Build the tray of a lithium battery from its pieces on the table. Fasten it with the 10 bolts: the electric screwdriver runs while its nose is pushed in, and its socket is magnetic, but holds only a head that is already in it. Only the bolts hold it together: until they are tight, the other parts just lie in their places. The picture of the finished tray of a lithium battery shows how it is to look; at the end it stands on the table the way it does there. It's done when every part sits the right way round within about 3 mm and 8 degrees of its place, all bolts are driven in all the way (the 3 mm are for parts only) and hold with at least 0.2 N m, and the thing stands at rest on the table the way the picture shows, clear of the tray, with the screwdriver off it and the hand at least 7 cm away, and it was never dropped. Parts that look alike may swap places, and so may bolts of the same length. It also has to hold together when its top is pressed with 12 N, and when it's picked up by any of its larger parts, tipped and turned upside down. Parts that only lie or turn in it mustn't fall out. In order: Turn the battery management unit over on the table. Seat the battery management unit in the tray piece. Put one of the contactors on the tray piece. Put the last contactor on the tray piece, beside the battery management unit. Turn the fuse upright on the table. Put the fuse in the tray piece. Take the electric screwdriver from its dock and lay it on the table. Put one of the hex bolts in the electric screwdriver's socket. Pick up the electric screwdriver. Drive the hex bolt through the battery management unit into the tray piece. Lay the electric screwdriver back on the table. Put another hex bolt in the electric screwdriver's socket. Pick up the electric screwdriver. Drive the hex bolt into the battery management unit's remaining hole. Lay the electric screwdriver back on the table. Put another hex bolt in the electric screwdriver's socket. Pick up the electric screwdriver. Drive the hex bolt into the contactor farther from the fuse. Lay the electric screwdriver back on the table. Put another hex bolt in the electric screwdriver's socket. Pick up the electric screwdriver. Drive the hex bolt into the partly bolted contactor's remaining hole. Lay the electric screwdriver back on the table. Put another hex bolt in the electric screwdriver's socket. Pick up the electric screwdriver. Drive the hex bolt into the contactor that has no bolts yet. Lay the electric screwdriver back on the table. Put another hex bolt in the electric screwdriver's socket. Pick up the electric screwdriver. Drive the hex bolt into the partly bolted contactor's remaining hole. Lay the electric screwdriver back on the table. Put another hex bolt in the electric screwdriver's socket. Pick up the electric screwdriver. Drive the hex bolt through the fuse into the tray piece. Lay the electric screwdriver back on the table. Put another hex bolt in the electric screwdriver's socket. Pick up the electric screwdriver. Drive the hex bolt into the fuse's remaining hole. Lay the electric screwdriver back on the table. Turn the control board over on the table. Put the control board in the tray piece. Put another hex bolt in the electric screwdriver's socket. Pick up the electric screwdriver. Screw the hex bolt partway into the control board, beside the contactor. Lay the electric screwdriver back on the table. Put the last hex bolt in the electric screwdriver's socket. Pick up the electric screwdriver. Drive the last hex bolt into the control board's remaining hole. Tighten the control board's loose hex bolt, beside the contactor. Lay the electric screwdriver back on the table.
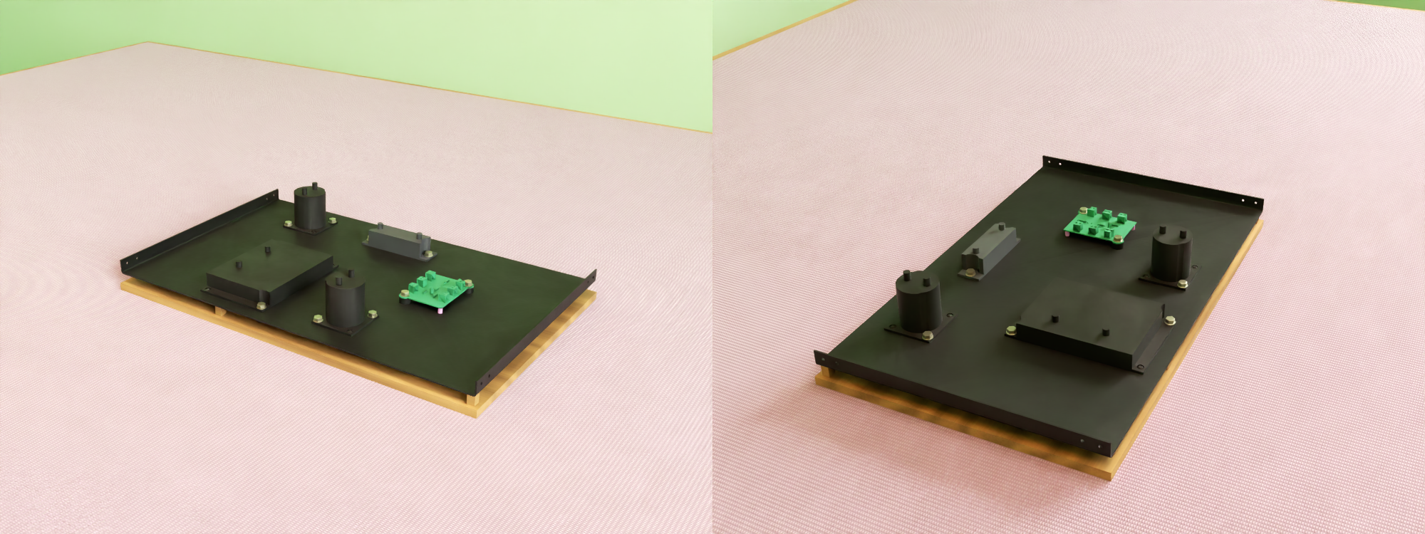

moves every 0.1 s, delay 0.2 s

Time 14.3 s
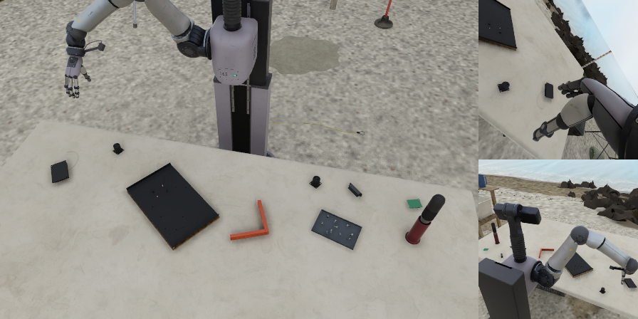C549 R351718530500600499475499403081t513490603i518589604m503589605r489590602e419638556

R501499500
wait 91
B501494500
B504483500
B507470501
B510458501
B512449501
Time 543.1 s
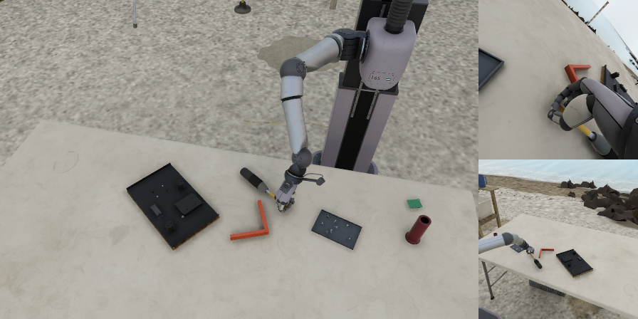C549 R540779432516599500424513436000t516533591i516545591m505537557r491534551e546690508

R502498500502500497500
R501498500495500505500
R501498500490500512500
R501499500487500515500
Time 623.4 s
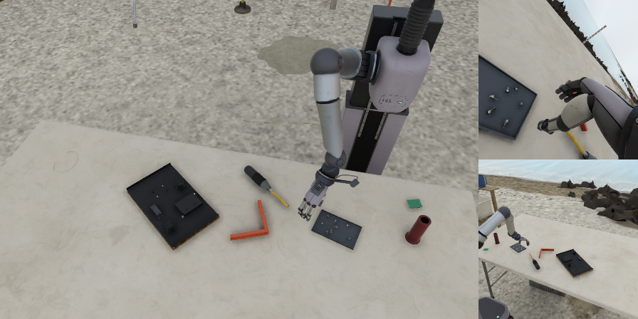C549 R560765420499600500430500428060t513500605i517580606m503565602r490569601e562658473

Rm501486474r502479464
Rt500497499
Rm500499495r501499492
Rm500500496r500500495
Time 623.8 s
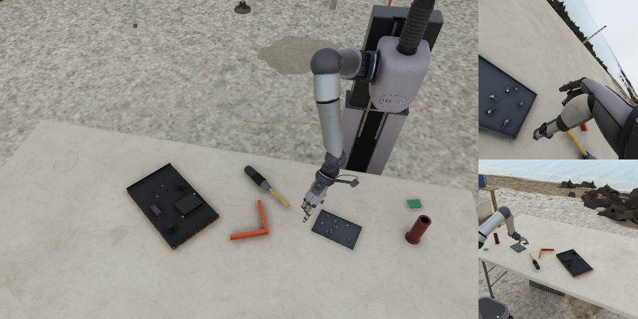C549 R560765420499600500430500428060t513490603i513589604m505536566r492534561e562658473

Rr500500496
R501499500500501500500t500506501i500496501
R506501500500511500500t500511499i499488497
R511502500500523500500t500514494i500482489
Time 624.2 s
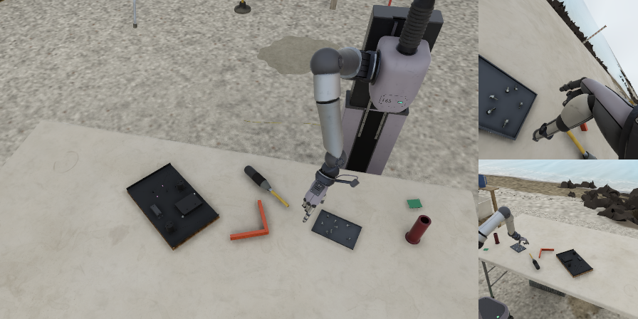C549 R560765420499600501430500428059t513490603i513588604m505536563r492534556e562658473

R515503500500533500500t500514488i500485487
R516503501500538500500t500511488i501490490
R515502500500539500500t501511492i501491496
R515502500500539500500t501510496i501490499
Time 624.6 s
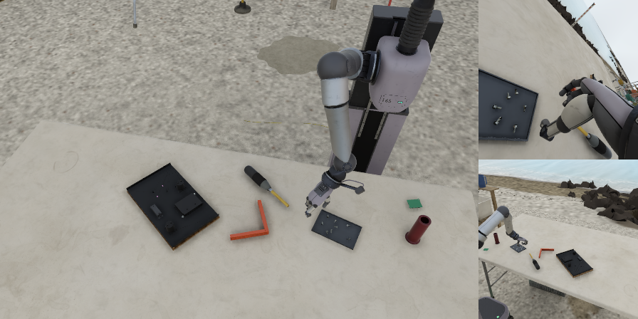C549 R564766420499600501411500455032t513508594i513568592m505536563r492534556e569659467

R516502500501539500500t501510499i501488500
R517502500501540500500t501510500i501488501
R517502500501540500500i501495500
R516502500500539500500i501495500
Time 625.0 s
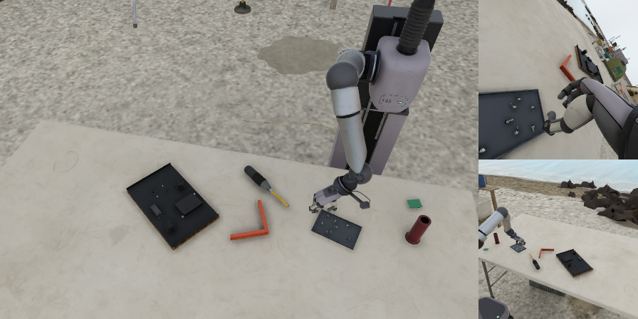C549 R570767419500600501400500501014t514520591i514555592m505536562r492533556e574665462

R516502500500539500500t500506500
R516502500500539500500t499498498i500495498r500500499
R516502500500539500500t500507496i502488494m501500498r500500498
R515502500500539500500t502514492i504483489m501500497r500500497
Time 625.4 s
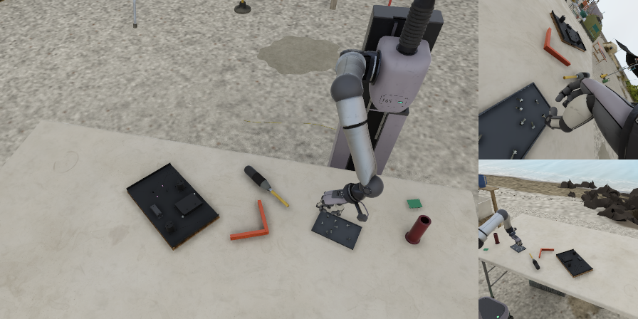C549 R576768419501600501412500547005t514526591i515550591m505536562r492534556e577672458

R515502500500539500500t503518491i504484489
R515502500501538500500t502513494i502492496m500500497r500500498
R512502500501529500500t499496504i498509505m500500502r500500502
Rm500500502r500500503
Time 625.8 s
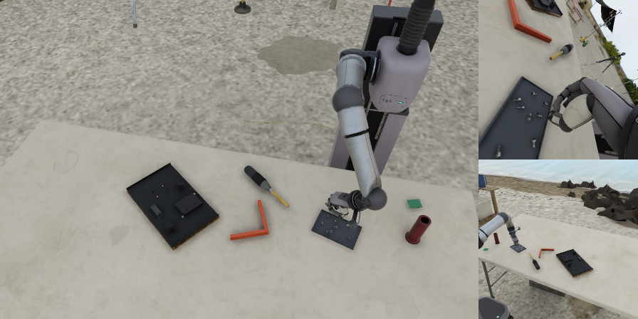C549 R581769418501600501442499582000t515533587i517541587m506536559r492534553e579680455

hold
Rm499500502
hold
hold
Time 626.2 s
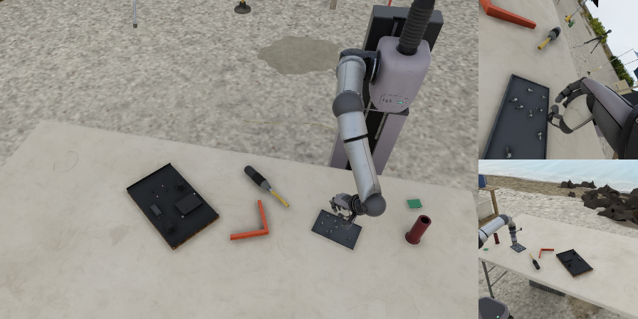C549 R582769417501600502454499589002t514528591i515550592m505536562r492534556e579682455

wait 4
R502500501
R505502503501499500500e494506501
R507503504502498499500e487514502
R506503504e481520504
R503502502e478524506
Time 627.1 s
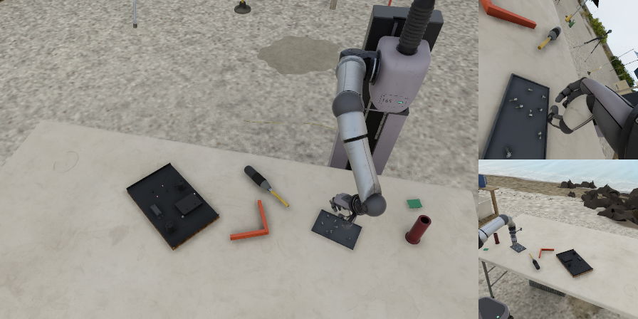C549 R583769418501600503453498589002t514528591i515550592m505536562r492534556e578684455

R498499499499501500500e478524508
R494497498498502501500e480520508
R494497498498502502500
R496497499e492507504
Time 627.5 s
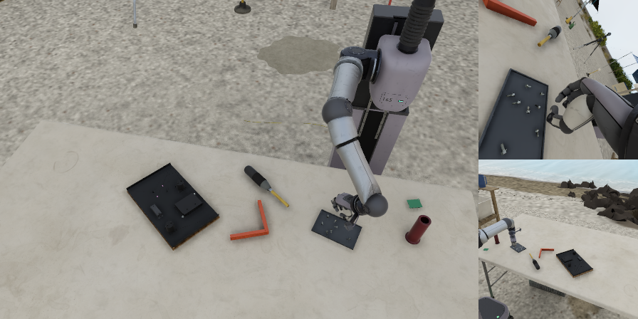C549 R584770418502600503453498588002t514528591i515550592m505536562r492534556e570692457

hold
hold
R501499500499500500500
hold
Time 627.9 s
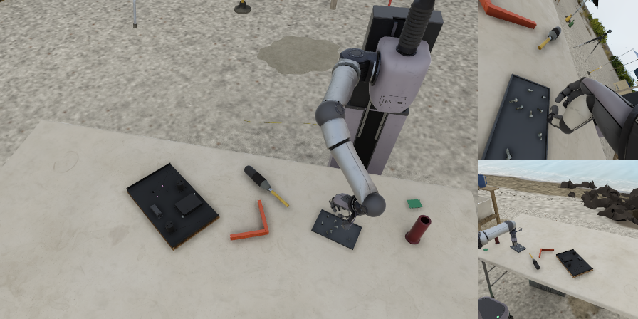C549 R582770418501600502454499589002t514528591i515550592m505536562r492534556e569694458

hold
R501499501
hold
hold
hold
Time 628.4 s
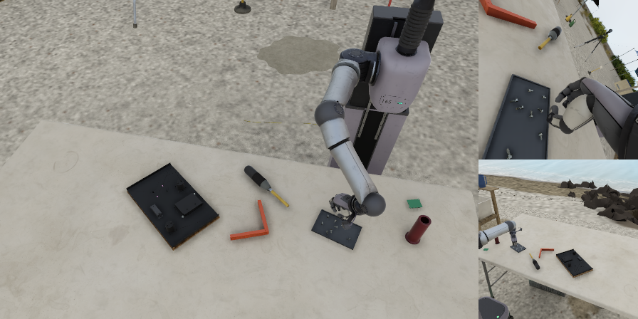C549 R582770418501600501454499589002t514528591i515550592m505536562r492534556e568694458

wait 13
R501500500501499500500
R502509500503494502500
R504521499506488504500
R504527498507486505500
R503526498506487504500
R501517499504491503500
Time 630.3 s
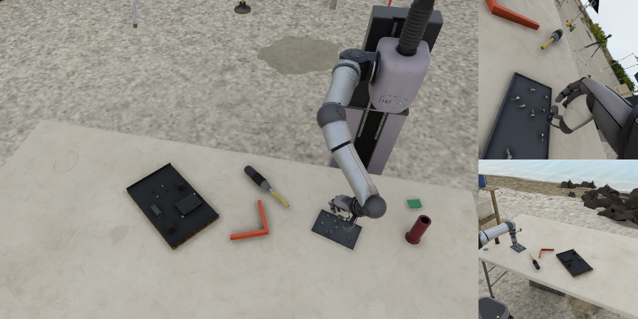C549 R583774418498600506447494585002t514528591i515550592m505536562r492534556e574698456

R500509500
hold
R501500500
hold
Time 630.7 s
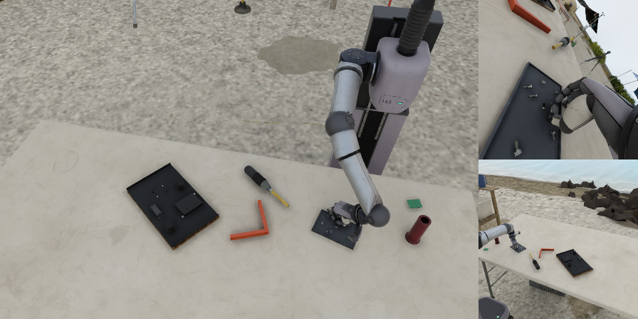C549 R583780417494599510439488579002t514528591i515550592m505536562r492534556e577702455

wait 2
R501500501
R500502501
R500504501
R500505501
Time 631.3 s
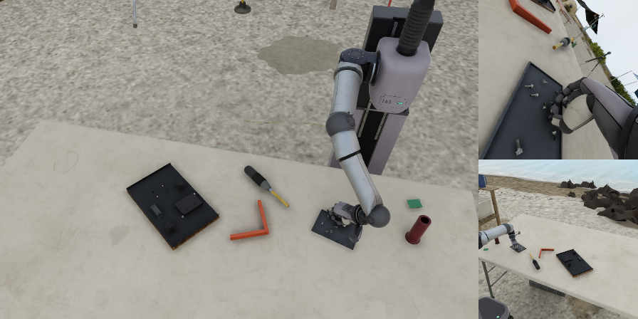C549 R583780417494599510439488578002t514528591i515550592m505536562r492534556e578702455

R500505501
R501499501
hold
hold
